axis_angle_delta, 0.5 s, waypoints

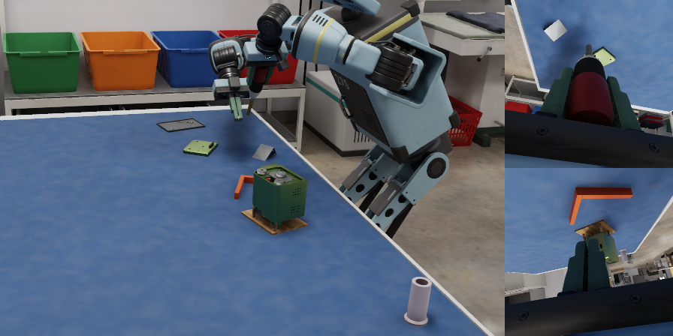R 523 96 167, 1 73 -69, -100 3 3, 2. L 517 237 317, -1 -50 -86, 100 -1 0, 37. Base. Camera 1150 2005 807, -31 -87 -37, -95 32 5

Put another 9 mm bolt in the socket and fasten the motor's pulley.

right position: -0.3 4.4 0.5; rotation: 0.84 -0.46 0.28 4.1; gripper: 0.3
left position: 0.0 0.0 0.1; rotation: -0.98 -0.20 0.03 0.1; gripper: 0.0
base: 0.0 0.0 0.0
